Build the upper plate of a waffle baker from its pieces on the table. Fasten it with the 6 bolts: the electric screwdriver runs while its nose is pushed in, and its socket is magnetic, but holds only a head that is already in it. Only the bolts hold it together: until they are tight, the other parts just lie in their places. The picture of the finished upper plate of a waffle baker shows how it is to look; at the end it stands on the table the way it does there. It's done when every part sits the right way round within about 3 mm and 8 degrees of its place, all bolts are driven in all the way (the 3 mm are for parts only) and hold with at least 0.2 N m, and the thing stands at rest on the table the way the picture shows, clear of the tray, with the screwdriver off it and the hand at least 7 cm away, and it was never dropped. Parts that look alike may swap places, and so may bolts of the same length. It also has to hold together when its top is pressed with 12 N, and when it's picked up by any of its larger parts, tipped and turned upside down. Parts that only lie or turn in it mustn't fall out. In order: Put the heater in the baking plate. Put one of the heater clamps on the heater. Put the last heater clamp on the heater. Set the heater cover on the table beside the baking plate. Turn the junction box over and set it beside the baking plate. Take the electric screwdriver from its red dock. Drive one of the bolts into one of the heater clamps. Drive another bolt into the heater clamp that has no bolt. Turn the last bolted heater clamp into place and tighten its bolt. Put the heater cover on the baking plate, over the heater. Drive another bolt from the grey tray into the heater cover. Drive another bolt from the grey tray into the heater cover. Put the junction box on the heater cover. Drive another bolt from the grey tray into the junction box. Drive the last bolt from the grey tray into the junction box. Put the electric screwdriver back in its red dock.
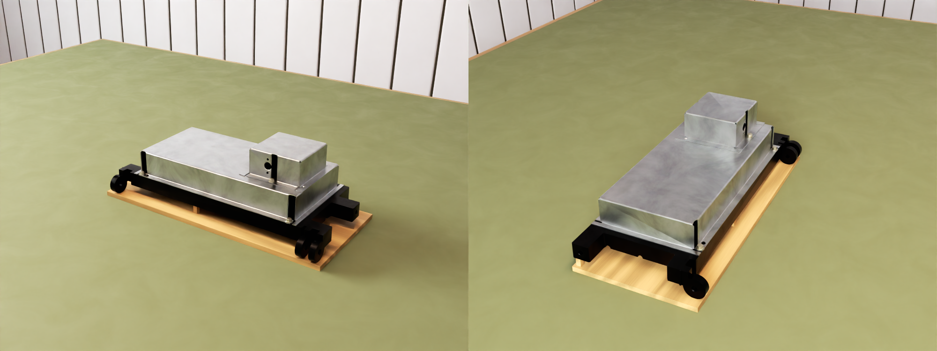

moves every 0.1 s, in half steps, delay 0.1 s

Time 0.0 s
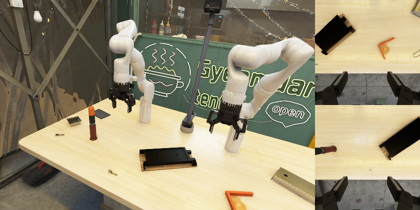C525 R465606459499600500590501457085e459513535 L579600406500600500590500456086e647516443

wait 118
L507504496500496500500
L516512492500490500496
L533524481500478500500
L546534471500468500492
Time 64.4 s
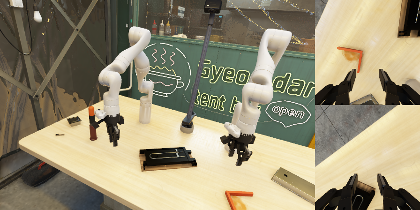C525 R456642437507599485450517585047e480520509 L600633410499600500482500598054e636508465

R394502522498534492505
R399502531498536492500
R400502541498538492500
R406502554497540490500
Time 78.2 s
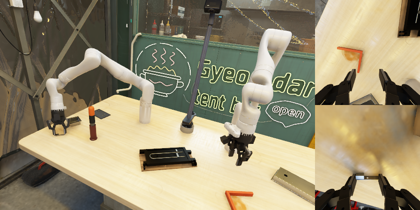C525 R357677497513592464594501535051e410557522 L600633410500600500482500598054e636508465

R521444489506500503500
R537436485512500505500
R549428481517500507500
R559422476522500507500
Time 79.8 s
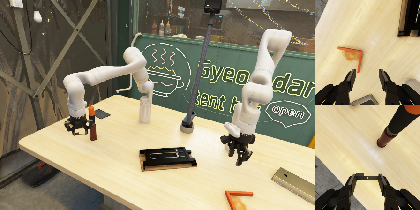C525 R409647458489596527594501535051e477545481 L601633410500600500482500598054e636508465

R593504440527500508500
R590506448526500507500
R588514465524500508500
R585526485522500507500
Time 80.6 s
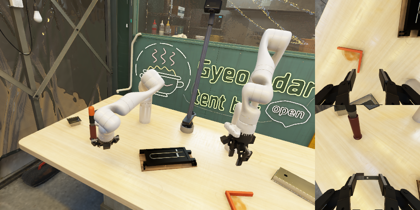C525 R446656449478580555593501536051e502567467 L601633410500600500482500598054e636508465

R582556545516500505500
R575556544514500506500
R563550539512500505500
R549544533510500502500
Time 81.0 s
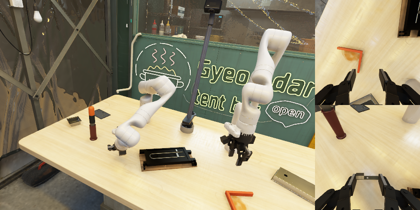C525 R461667457475574563593501536051e517574467 L600633410500600500482500598054e636508465

R532534522507500501500
R520528512
R511520503
R503514501
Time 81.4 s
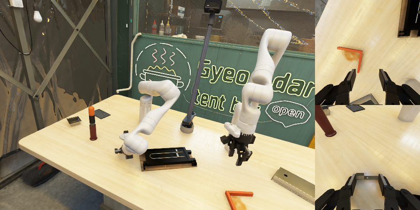C525 R469675462474570567593501536051e523579467 L601633410500600500482500598054e636508465

R500508500
hold
hold
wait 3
R500502500
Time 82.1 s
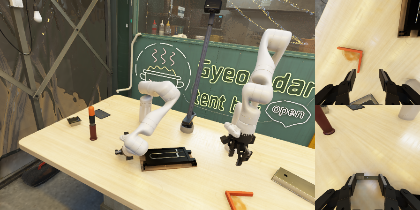C525 R469677462474570566593501536051e524580467 L600633410500600500482500598054e636508465

R501504502
R501506502
R500500500
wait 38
R501500502500500500514
R501500502500500500513
hold
hold
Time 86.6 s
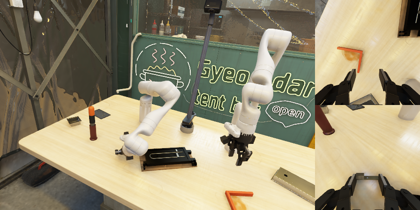C525 R469677463474570567593501536051e524580467 L600633410500600500482500598054e636508465

hold
hold
hold
R502492499
R504482498
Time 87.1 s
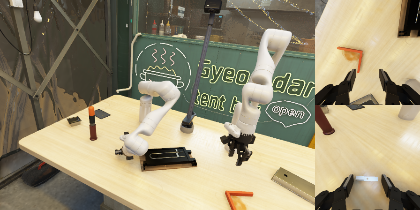C525 R469677463474570567593501536064e524580467 L600633410500600500482500598054e636508465

R504470495497494495500
R502466495495488487492
R500468496493482479500
R499478498492474472487
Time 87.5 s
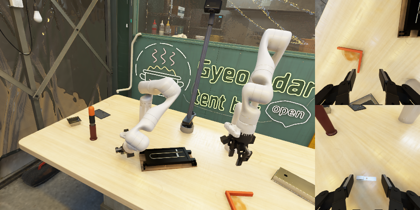C525 R470671462474572564592497540064e524574469 L600633410500600500482500598054e636508465

R497486499490466467500
R496492500488462464495
R494494501486460464500
R496496500485456467494
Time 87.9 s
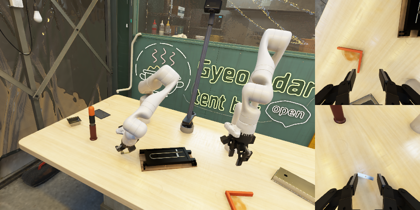C525 R469668461478580555580483557046e520560474 L600633410499600500482500598054e636508465

R496494500483456468500
R494496501484456470495
R494494501483454473500
R496496500482452474500
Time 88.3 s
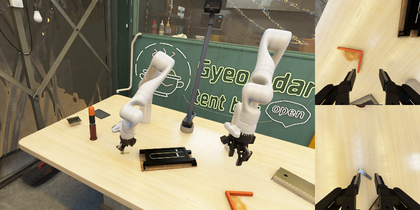C525 R468668461485591539549473583034e512545482 L600633410499600500482500598054e636508465

R494494501481452476500
R495496503480452479493e435440552
R496494502478452480500
R494494501477454483500e421450555
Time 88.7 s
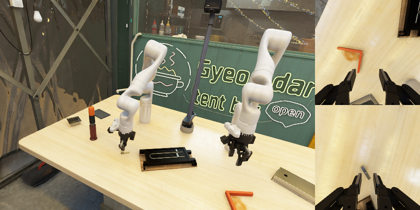C525 R467667462491597522511479597027e501533491 L600633410499600500482500598054e636508465

R496494500479456486500
R494496501480458488500e436468545
R497496499484466490500
R496496500488476495500
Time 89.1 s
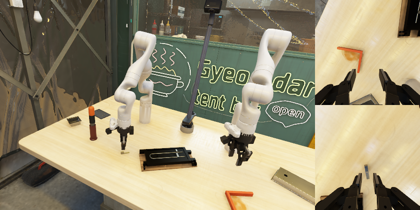C525 R466667461498600506477494597027e486524502 L601633410499600500482500598054e636508465

R500498500494486497500
R498500501496494497500
hold
hold
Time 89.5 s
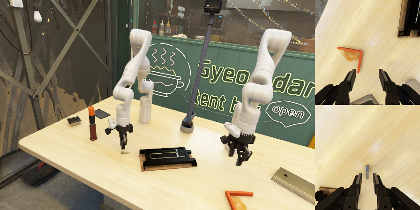C525 R466666461500600500465500594027e482522505 L600633410500600500482500598054e636508465

R498500501
hold
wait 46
R500502500
R500508500
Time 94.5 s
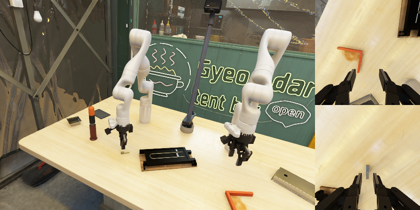C525 R466666461501600499465501594027e481522505 L600633410500600500482500598054e636508465

R498516501
R496522502500502500500
R496526500
R496530502
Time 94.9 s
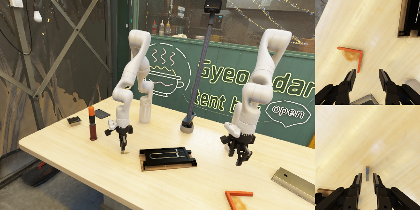C525 R465669461501600499466501594027e481523503 L600633410500600500482500598054e636508465

R498530501
R500524500
R502518499
R500508500
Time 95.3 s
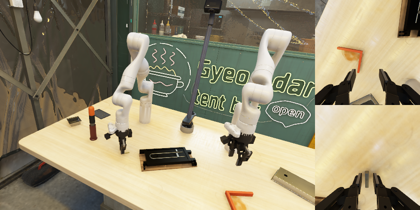C525 R465674462501600500466500594027e479527499 L600633410500600500482500598054e636508465

R500506500
R500502500
hold
hold
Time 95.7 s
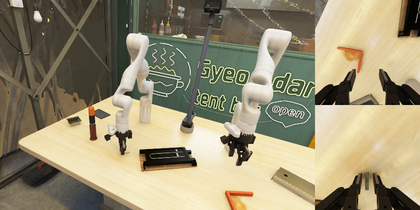C525 R465676462501600500466501594027e479528498 L600633410500600500482500598054e636508465

hold
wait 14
R500500500500500500473
hold
hold
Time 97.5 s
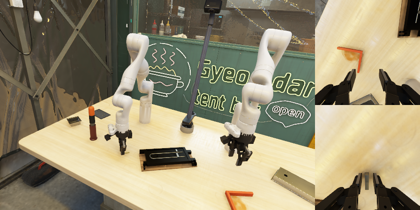C525 R465676462501600499466501594023e479527498 L601633410500600500482500598054e636508465

hold
hold
hold
hold
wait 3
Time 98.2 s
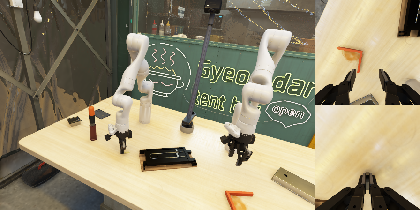C525 R465676462501600499466501594007e479527498 L601633410500600500482500598054e636508465

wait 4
R500498500
R500494500
R499484498
R501470497
R503456496500502500500
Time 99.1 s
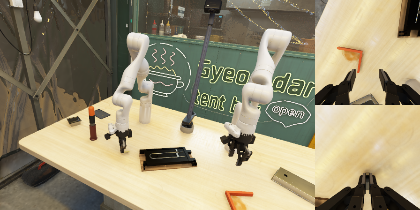C525 R465675462501600500466501594007e479527499 L600633410500600500482500598054e636508465

R506448499502504499500
R511448499502510499500
R519456492500518500500
R527468486500528500500
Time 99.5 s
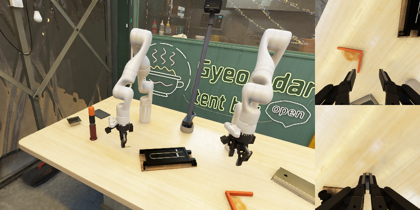C525 R466665461501600500469501595007e482521506 L601633410500600500482500598054e636508465

R536484483502536499500
R541494483500542500500
R547500482501546502500
R547500482501548502500
